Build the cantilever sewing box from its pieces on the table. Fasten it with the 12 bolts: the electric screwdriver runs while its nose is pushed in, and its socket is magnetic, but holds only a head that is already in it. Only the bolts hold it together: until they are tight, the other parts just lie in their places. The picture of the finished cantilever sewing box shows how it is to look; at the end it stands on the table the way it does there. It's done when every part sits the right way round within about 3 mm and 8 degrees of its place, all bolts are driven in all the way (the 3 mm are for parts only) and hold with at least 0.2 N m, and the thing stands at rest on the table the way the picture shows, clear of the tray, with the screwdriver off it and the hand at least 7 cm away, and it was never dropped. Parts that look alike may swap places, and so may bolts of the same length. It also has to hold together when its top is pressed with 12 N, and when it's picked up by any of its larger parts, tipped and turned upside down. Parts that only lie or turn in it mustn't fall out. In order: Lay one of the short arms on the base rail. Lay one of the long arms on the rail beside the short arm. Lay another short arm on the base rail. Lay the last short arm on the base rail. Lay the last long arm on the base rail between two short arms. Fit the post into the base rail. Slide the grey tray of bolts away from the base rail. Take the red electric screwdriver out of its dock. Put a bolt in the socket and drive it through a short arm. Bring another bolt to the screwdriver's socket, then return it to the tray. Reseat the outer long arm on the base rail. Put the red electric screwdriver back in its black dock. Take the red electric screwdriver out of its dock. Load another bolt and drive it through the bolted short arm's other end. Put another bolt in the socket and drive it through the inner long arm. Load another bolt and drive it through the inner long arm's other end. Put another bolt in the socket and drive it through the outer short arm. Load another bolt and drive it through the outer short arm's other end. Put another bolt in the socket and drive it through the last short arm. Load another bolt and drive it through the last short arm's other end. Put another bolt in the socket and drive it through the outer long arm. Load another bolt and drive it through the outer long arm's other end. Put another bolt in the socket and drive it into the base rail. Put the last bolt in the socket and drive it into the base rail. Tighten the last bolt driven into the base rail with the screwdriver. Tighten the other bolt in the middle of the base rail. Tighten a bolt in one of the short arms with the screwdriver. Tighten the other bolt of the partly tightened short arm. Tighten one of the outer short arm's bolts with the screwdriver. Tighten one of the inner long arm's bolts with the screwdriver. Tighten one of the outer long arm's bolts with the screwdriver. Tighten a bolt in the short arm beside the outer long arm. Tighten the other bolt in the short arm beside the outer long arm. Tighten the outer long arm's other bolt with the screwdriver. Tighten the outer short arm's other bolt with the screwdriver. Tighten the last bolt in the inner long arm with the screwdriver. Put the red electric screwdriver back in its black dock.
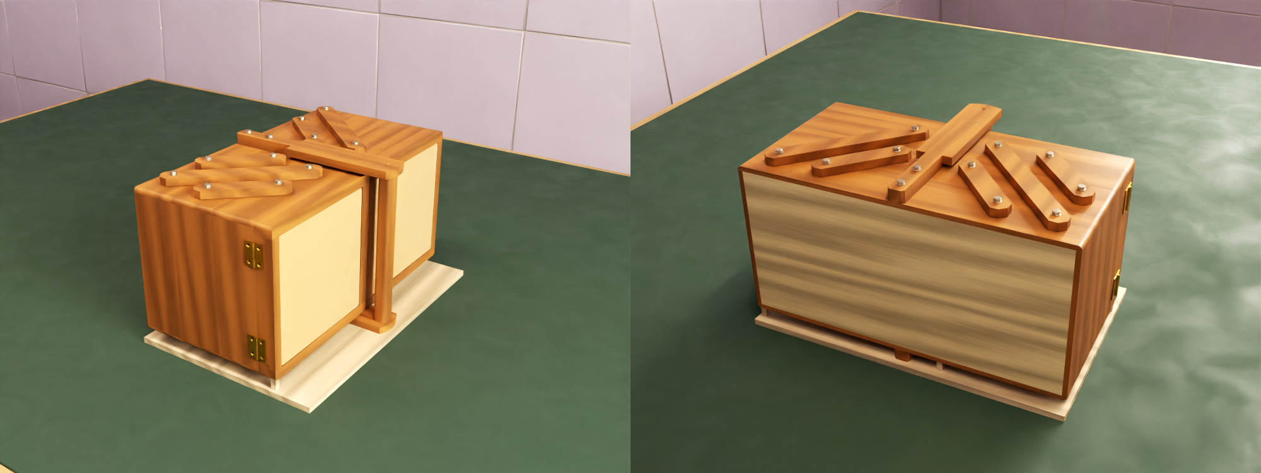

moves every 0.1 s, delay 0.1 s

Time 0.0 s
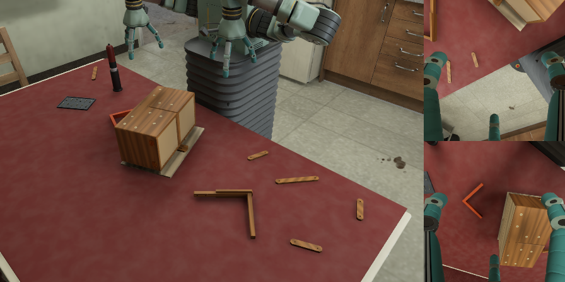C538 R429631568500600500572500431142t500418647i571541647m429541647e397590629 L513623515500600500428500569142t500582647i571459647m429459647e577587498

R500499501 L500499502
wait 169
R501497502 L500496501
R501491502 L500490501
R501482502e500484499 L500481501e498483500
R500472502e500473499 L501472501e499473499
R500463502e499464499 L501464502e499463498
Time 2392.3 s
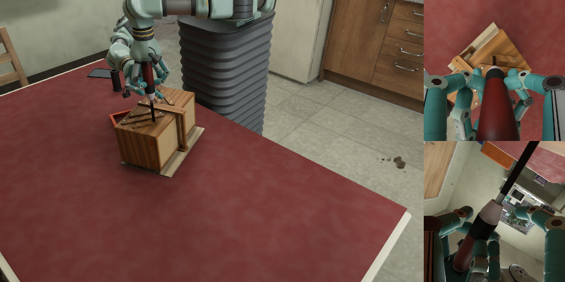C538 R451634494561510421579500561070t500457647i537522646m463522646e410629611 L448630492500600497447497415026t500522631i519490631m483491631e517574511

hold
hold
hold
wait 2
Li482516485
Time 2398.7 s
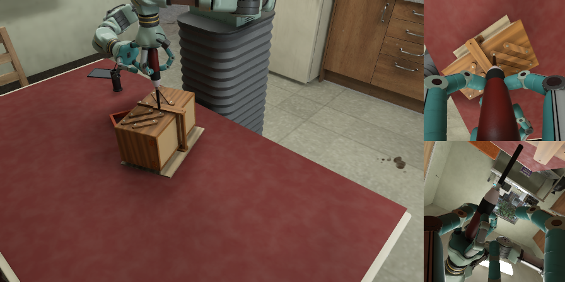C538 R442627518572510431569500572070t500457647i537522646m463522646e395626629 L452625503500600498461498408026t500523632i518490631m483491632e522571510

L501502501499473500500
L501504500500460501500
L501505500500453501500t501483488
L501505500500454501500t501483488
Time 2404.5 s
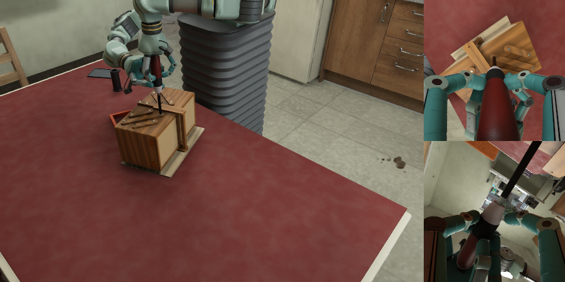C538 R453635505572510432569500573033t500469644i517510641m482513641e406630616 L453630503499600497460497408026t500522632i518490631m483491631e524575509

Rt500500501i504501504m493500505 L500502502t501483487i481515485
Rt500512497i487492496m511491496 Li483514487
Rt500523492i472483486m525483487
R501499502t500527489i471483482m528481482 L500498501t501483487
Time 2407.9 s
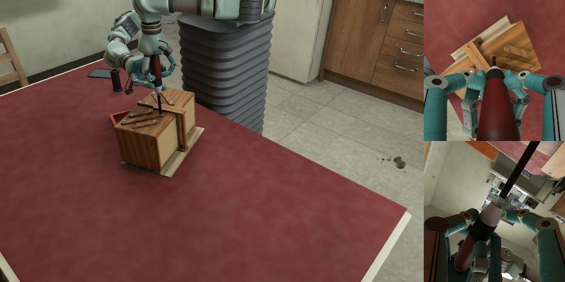C538 R454635505572510432569500573046t500465647i525514646m476517647e406630616 L453630503499600497460497408026t500522631i519490631m483490631e524575509

Rt500502499
Rt500506499i497498499m502496499
Rt500516496i487493494m511491494
Rt500526491i476487486m522485486
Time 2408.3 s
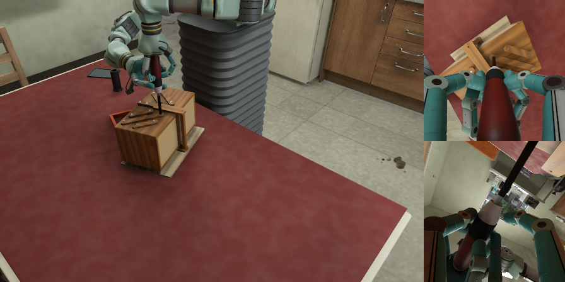C538 R455635505572510432569500573040t500463647i520511646m480514646e406631616 L453631503499600496460497408026t500522631i518490631m483491631e524575509

Rt500531487i472484481m527482481
Rt500530487i480486485m520486486 Lt501484488i481516485
Rt500532486i482485487m514486490 Lt501484488
Ri483485487m510486492 Lt501484488
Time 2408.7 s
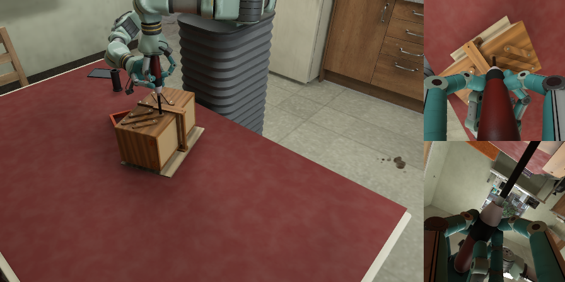C538 R454635505572510431569500572021t500467647i509508641m494509639e406631616 L453631503500600496460496408026t500522631i518489631m482491631e524575509

Rt500531486 L500504501t501484488
Ri483484486m510485491 Lt501484488i483516486
Ri484484486 Lt501484488
Ri484483486m509484491 Lt501484488
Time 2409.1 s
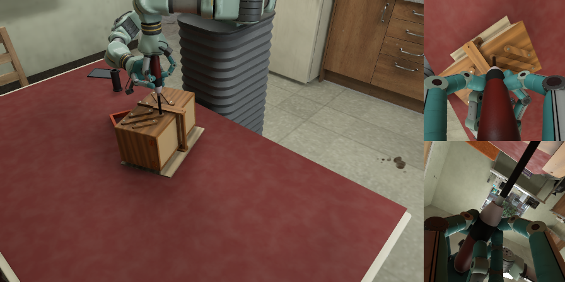C538 R454635505572510431569500572021t500467647i509508641m494509640e406631616 L453631503500600496460496408026t500522631i518489631m482491631e524575509

Lt501484488i482516485
R502496502t500532486 L500504501t501484488m514508491
Rm508484492
Ri485483487 Li483516486
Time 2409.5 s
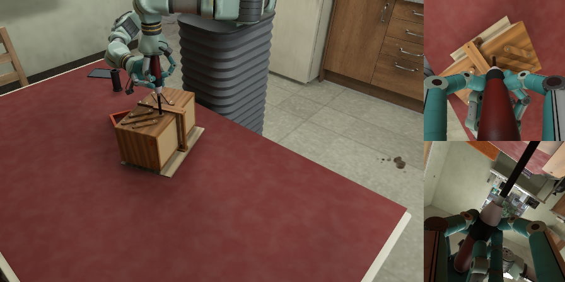C538 R454635505572510431569500572021t500466647i509507641m494508640e406631616 L453631503500600496460496408026t500522631i518489631m482491631e524575509

hold
R502496502m507484492 Li482517485
Rt500533485i486483487m506485493
L500504501i484516486
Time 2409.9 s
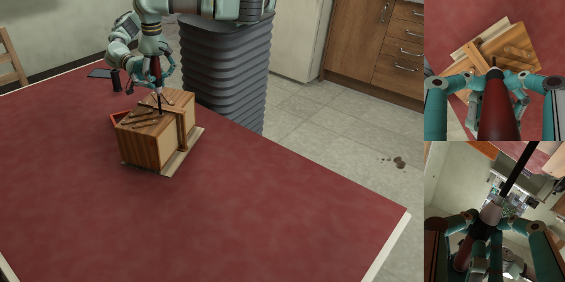C538 R455635505572510431569500572021t500466647i509506641m494507640e406631616 L453631502500600496460496408026t500522631i517489631m482491631e524575509

Rm505485494 Li484516487
R501497502 Li484516486m515507491
Ri487482488 L500505502i483517486
Rm504484494
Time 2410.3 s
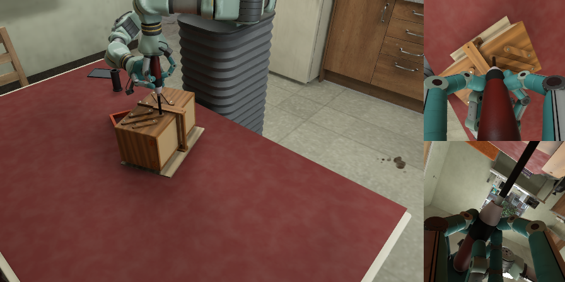C538 R454635505572510431569500572021t500466647i509506641m494507640e407631616 L453631502500600496460496408026t500522631i518489631m482491631e524576509

Rt500533484 Li484516487
hold
R502497502i488482487m503484494
hold
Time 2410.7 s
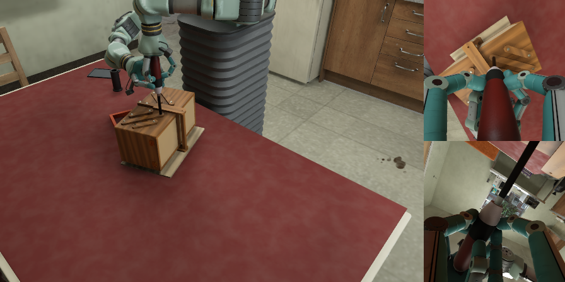C538 R454635505572510431569500572021t500465647i509506642m493507641e407631616 L453631503500600496460496408026t500522631i518490631m482491631e524576509

Ri488481488m502484495
Rt500534484i489481488
Rm501484495
hold
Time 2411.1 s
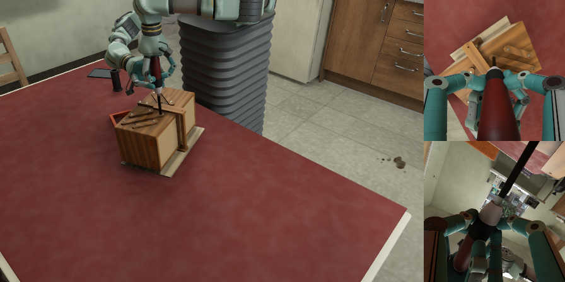C538 R455635505572510431569500572021t500465647i509506641m493507641e407631616 L453631503500600496460496408026t500522631i518490631m482491631e524576509

Ri490481488 Lm514507491
Rm500484496
hold
Ri490481489
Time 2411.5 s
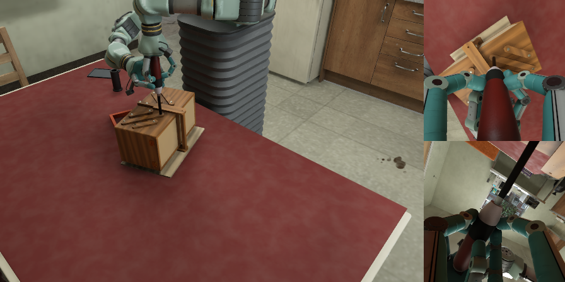C538 R455636505572510431569500572021t500465647i509506641m493507641e407631616 L453631503500600496460496408026t500522631i518490631m482491631e524576509

R501496501t500518494i493492495m501494498 L500502502m515506491
Rt500501500i499500500m501500500 L500500502
R501495501t500499500i501501500m499500500 L500498502i484516487
R501495502t500498500i503501500m497501500 L500498502
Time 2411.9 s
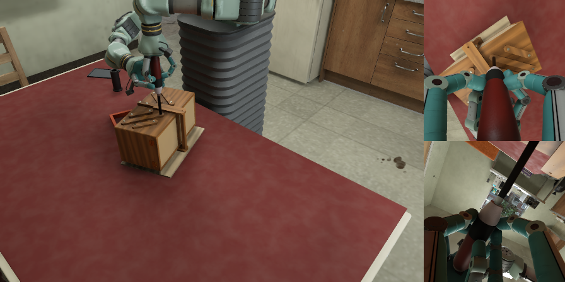C538 R455635505572510431569500572022t500464647i509507642m493508641e407631616 L453631502499600496460496408026t500522631i518490631m482491631e524576509

Rt500500499i501500500m498500500
Rt500499500i502500500m497500500 Li483516486
Rt500491500i518509503m481509504
Rt500485500i523512504m475512505
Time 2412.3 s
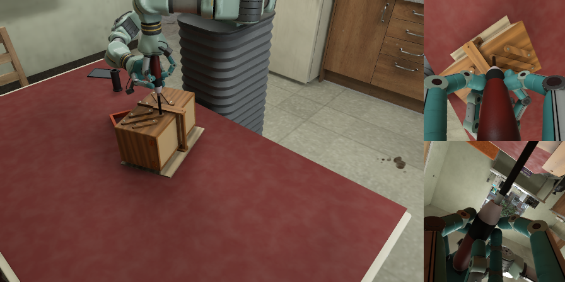C538 R455635505572510432569500573027t500461647i511507642m491509641e406631616 L453630502500600497460497408026t500522631i519490631m483491631e523575509

Rt500489499i521512503m477511504
Rt500498500i513507502m485507503 Li484515488
R500498501t500505500i507504501m488504502 Li484515487m514507491
Rt500508500m493502501 Li482516486
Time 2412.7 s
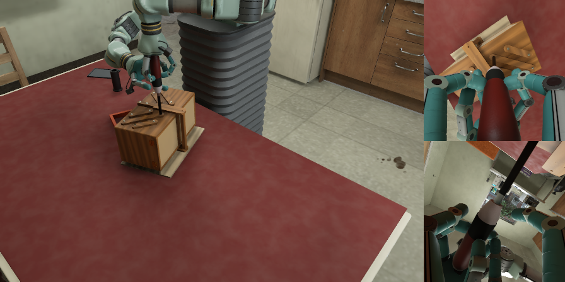C538 R455635505572510432569500573069t500449647i533519646m468520646e406631616 L453630503500600497460497408026t500522631i519490631m483491631e523575509

Rm498500500
hold
hold
hold
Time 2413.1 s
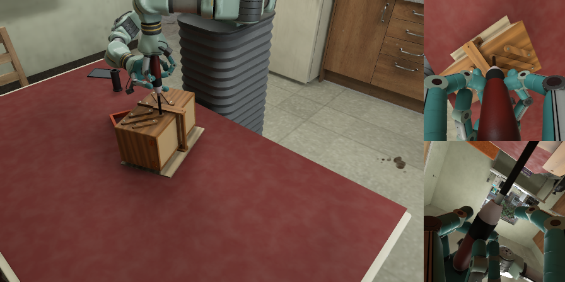C538 R455634505572510432569500573070t500457647i537521647m462522647e406631616 L453630503500600497460497408026t500522631i519490631m483491631e523575509

hold
hold
hold
hold
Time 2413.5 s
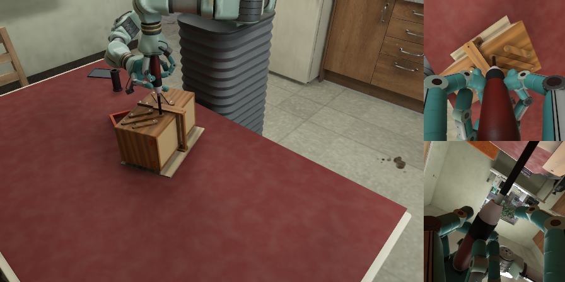C538 R455634505572510432569500573070t500457647i537521647m462522647e406631616 L453630503500600497460497408026t500522631i519490631m483491631e523575509

hold
Li482515486
hold
hold
